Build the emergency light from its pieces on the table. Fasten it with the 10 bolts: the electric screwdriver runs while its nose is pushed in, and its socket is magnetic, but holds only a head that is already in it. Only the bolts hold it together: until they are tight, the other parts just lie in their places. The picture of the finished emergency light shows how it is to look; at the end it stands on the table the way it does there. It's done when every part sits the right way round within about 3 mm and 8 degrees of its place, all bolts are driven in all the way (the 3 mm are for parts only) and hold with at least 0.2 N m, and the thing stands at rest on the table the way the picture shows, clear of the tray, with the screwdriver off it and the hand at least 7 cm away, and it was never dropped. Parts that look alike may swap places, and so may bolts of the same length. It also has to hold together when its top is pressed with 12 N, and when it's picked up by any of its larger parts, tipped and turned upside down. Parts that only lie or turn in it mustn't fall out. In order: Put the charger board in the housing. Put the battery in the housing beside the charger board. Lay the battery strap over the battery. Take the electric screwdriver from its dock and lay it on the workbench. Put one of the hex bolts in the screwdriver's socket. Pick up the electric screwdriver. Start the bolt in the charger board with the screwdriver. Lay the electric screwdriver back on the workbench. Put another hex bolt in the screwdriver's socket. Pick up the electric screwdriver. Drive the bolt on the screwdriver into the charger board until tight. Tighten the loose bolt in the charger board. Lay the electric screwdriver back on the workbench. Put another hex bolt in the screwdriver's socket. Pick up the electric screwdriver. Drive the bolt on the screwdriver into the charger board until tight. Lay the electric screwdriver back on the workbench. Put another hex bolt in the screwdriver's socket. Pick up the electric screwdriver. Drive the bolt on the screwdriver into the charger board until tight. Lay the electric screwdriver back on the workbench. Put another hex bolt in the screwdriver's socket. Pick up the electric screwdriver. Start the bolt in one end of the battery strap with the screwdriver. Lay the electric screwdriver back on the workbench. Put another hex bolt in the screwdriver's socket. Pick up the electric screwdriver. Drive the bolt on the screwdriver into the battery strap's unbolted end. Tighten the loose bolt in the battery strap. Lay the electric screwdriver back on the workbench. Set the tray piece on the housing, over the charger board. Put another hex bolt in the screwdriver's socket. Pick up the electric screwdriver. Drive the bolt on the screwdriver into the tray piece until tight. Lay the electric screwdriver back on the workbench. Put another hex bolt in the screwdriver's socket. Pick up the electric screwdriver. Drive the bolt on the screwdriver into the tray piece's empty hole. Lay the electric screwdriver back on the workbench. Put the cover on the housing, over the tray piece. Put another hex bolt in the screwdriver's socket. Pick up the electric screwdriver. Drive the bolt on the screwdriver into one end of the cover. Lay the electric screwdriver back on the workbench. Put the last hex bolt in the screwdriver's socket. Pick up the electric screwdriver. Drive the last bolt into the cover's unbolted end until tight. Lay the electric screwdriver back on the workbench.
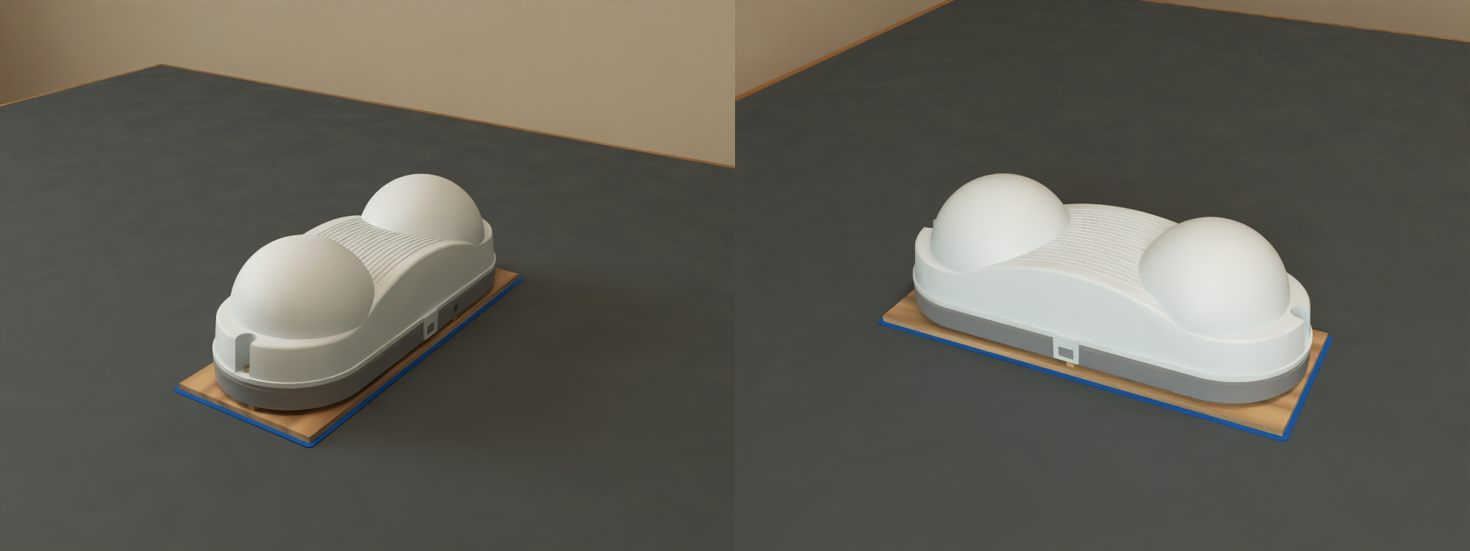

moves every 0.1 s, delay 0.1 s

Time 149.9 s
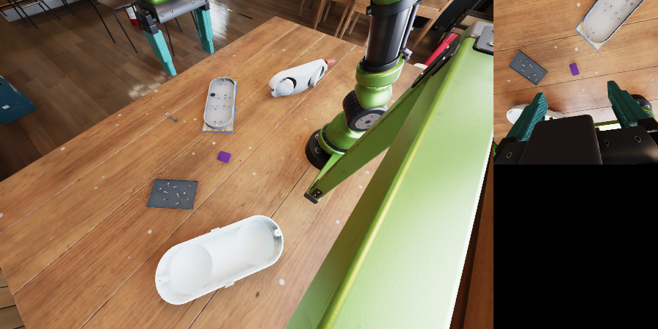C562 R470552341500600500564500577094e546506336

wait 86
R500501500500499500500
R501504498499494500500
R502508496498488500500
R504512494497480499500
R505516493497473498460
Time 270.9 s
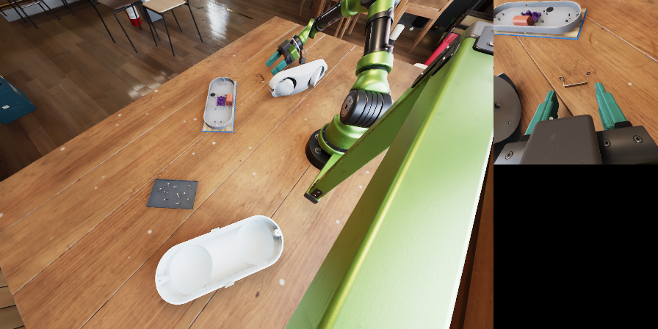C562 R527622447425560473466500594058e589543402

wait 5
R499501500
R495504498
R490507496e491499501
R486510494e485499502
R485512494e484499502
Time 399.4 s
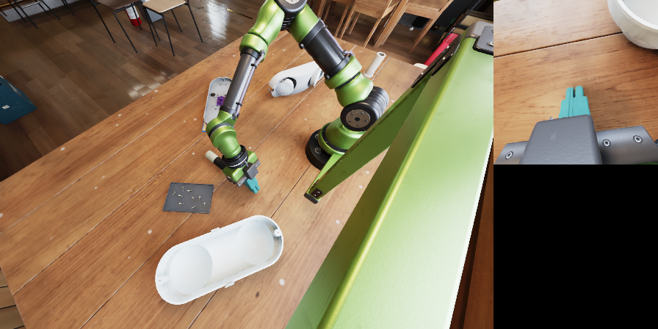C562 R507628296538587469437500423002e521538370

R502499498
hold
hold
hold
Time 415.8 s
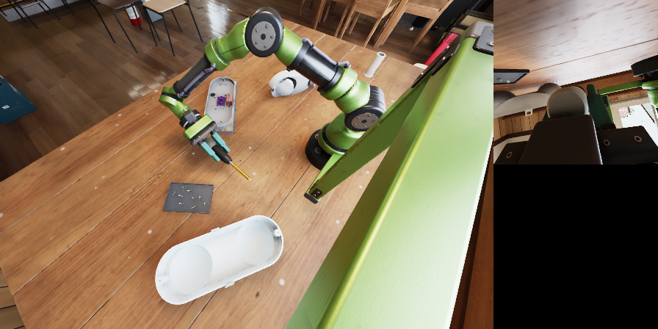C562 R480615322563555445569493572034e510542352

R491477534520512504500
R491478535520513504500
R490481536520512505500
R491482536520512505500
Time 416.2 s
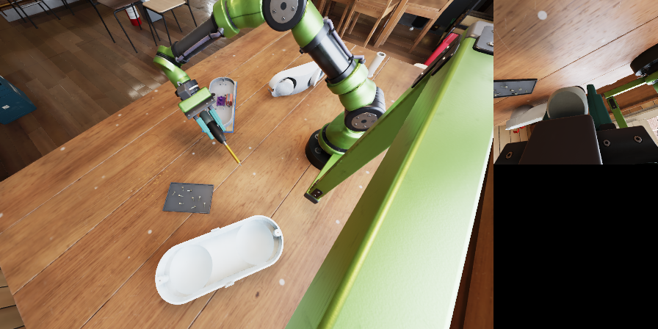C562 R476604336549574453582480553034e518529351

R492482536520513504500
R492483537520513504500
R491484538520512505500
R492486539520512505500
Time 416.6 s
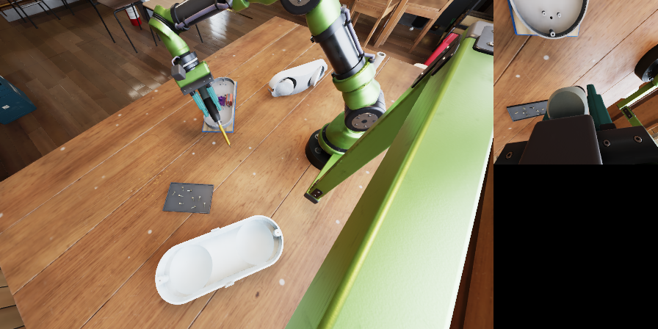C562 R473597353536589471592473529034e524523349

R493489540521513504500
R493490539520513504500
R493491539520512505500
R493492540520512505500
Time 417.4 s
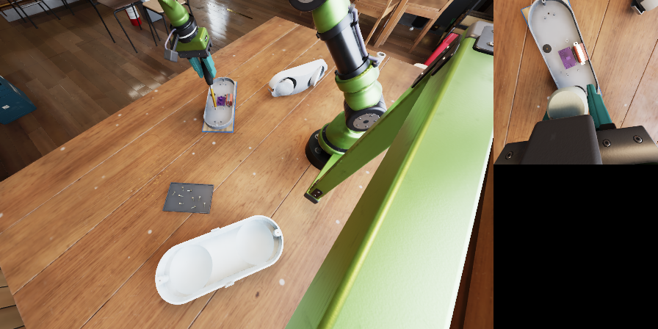C562 R466589388520596520596485475034e525521345

R495501529516510504500
R496503521512507503500
R497502513508504502500
R499501506504502501500
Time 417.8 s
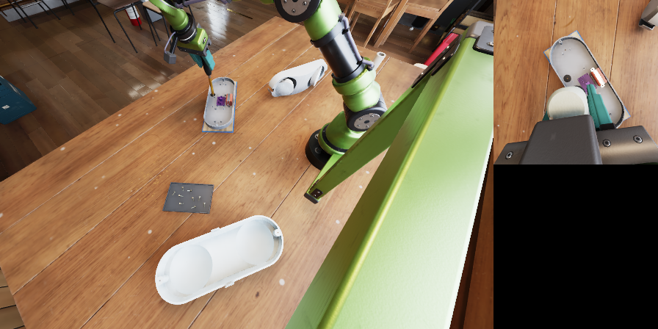C562 R464589401519590539591498459034e521524344

R500500502
hold
hold
hold
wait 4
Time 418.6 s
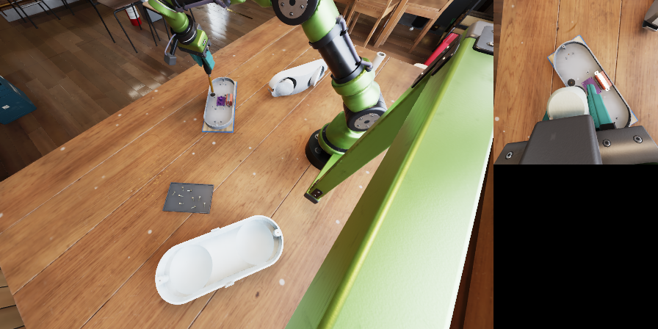C562 R464590402519589542591500458034e521524344

hold
hold
hold
hold
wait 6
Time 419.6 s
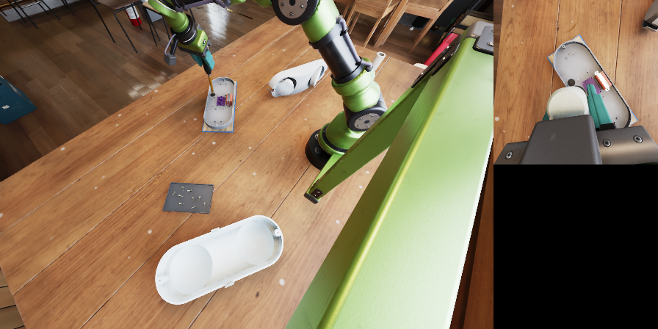C562 R464590402519589542591500458034e521524344

hold
hold
hold
hold
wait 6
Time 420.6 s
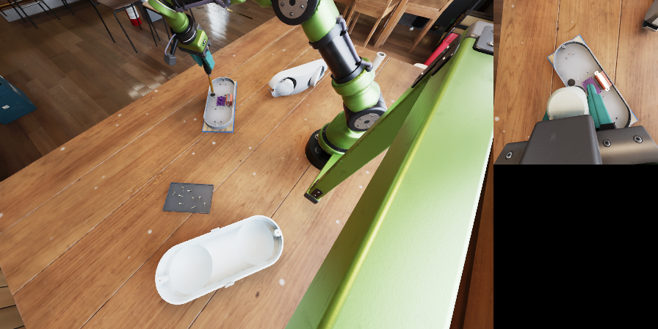C562 R464590402519589542591500458034e521524344

hold
R501499500
R503499501
R506500503
R509501505
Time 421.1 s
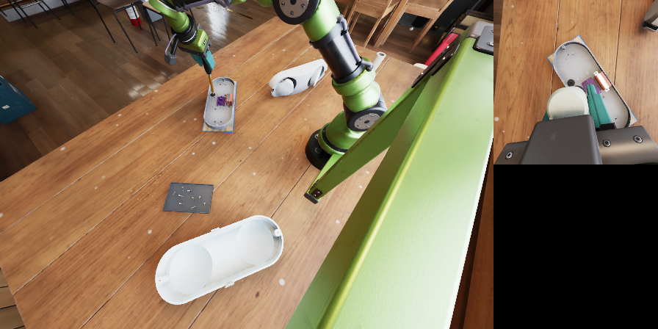C562 R464590403519589542591500458034e521524344

R510503505
R507506503
R504508502
R502509501
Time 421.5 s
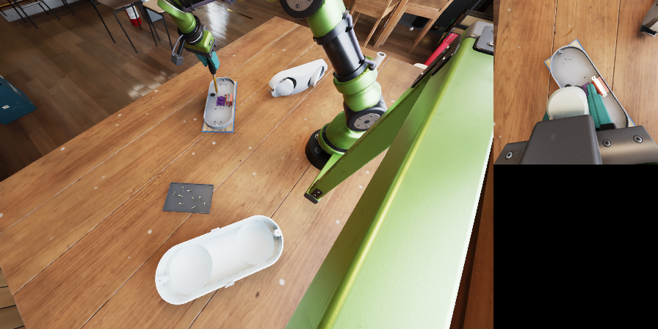C562 R468592404519589542591501458034e523522344

R501507501
hold
R500500500
hold
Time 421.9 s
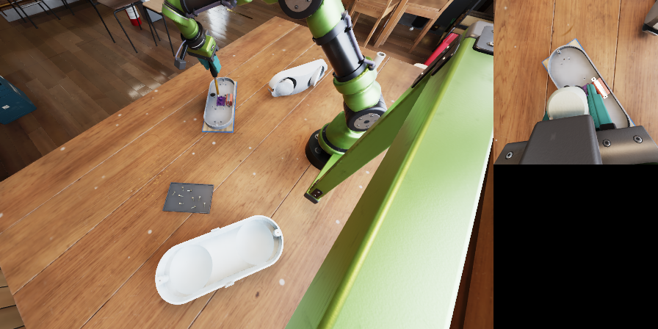C562 R468595405519589542591500458034e523523344

hold
hold
hold
hold
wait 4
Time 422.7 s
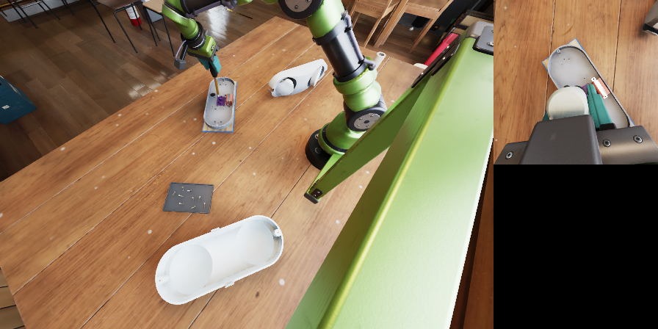C562 R468595405519589542591500458034e523523344

hold
hold
hold
hold
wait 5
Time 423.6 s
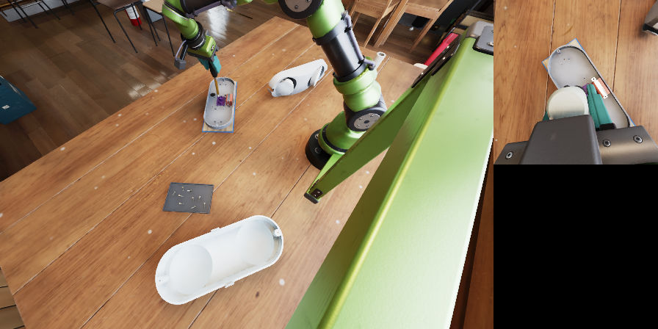C562 R468595405519589542591500458034e523523344

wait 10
R500500500
R500501500
R500502500
R499503500
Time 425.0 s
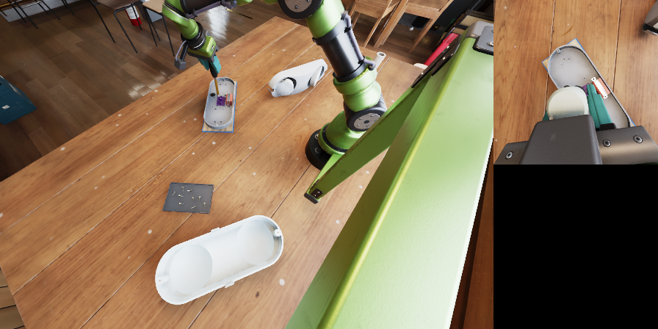C562 R468595405519589542591500458034e523523344

hold
R500501500
R500502500
R500502499
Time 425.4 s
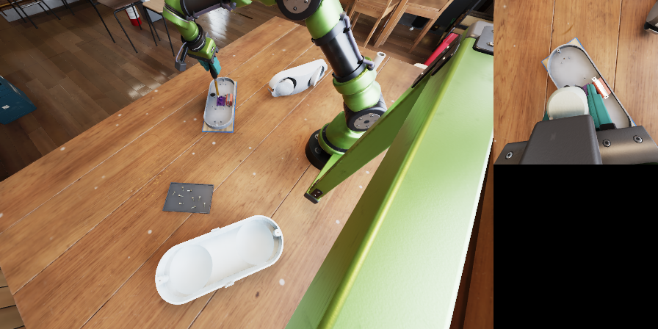C562 R468596405519589542591501458034e522523345

R501502499
R501502500
R500502501
R500501500
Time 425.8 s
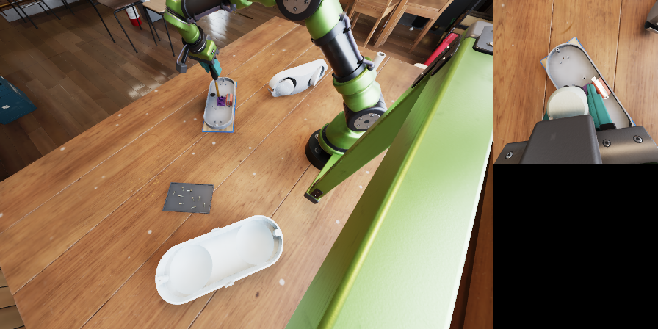C562 R468597405519589542591500458034e522523344

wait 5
R500501500
R500502500
R500503500
hold
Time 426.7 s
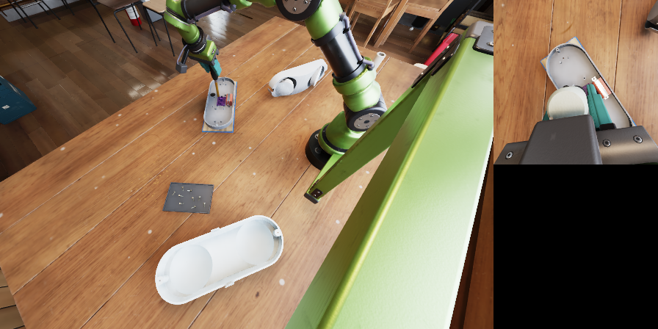C562 R468598405519589542591501458034e522523345

hold
R500503500
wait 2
R501503501
hold
R501503500
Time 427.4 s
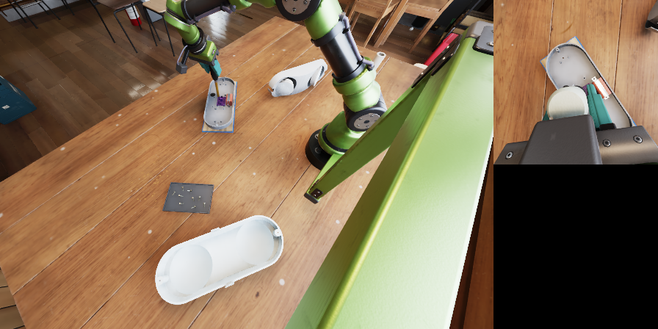C562 R468598405519589542591501458034e522523345

hold
R500503500
hold
hold
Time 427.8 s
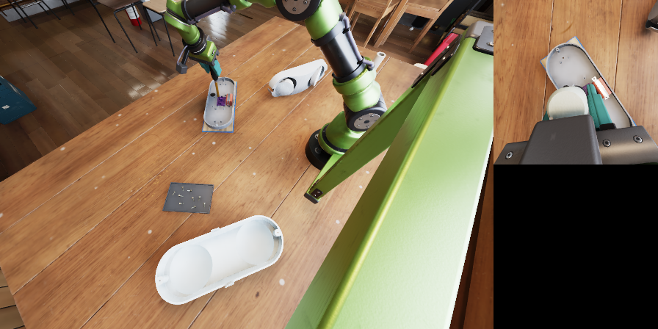C562 R468598405519589542591501458034e522523345

hold
hold
hold
hold
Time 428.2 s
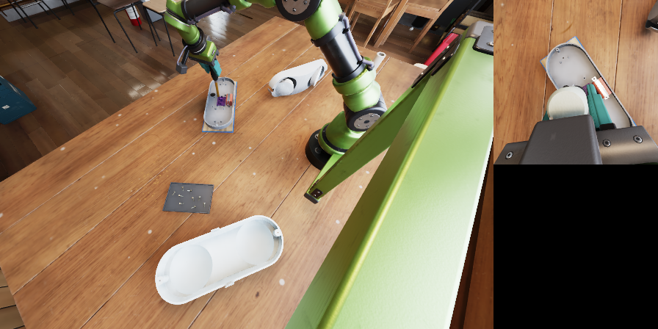C562 R468598405519589542591501458034e522523345

R501504500
hold
hold
hold
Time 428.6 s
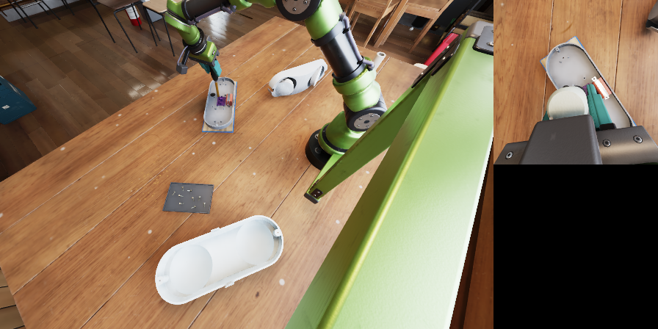C562 R468598405519589542591501458034e522523345

hold
hold
R500502500
hold
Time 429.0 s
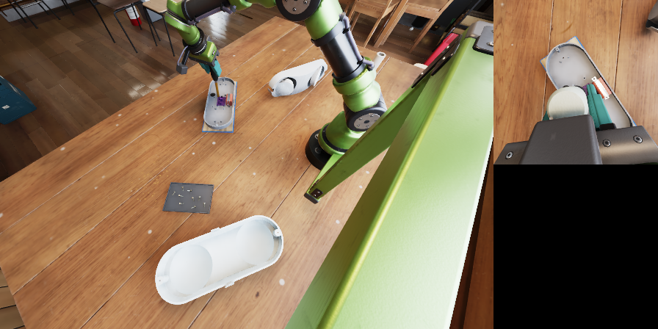C562 R468598405519589542591501458034e522523344

hold
hold
hold
hold
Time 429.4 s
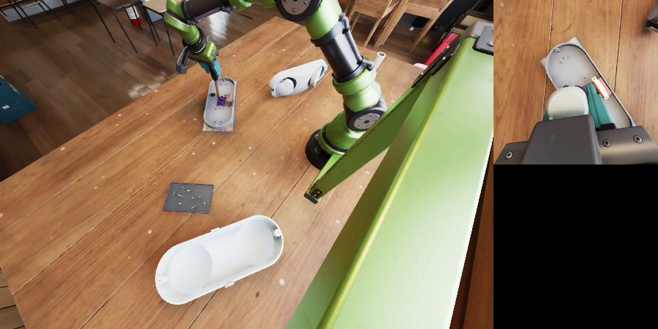C562 R468598405519589542591501458034e522523345

hold
hold
hold
hold
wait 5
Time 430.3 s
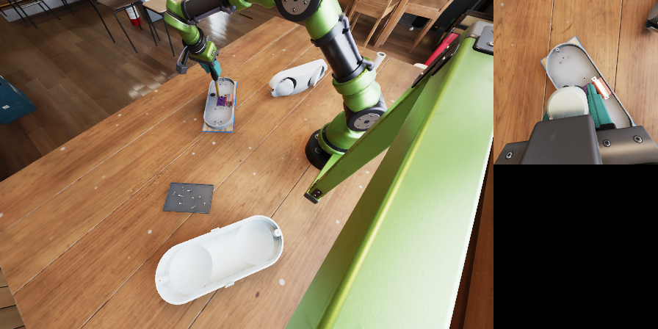C562 R468598405519589542591501458034e522523345

hold
hold
hold
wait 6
R501498500
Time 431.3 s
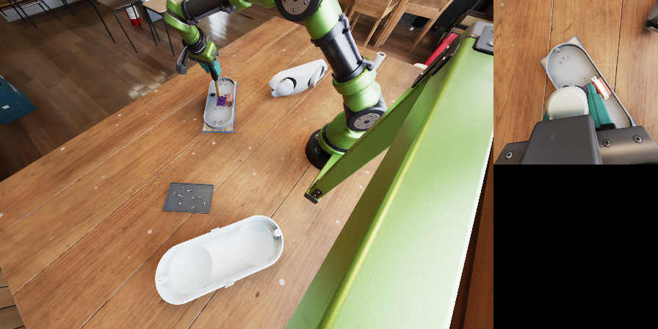C562 R468598405519589542591501458034e522523345

R501491499
R500481498
R499472496498499499500
R500473491495497498500
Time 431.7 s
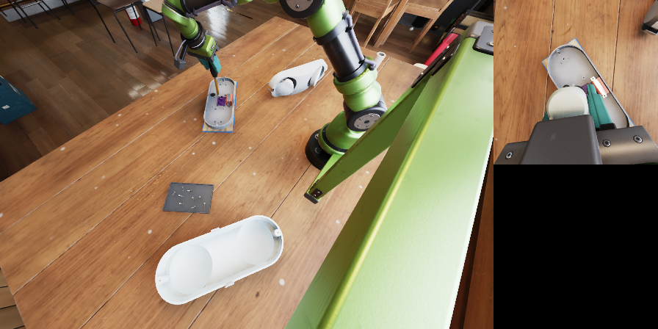C562 R468593404519589542591500458034e523522344

R502480483491495498500
R504491473487492497500
R505501464483489496500
R505508458480487495500
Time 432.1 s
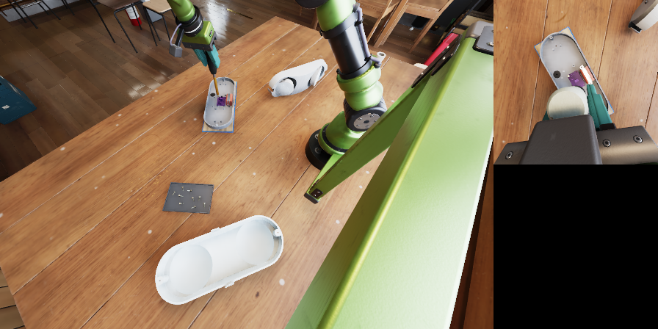C562 R470586395519594528594490468034e527519344

R506512456478486495500
R508513455477486495500
R508513455477486495500
R507513456477486495500
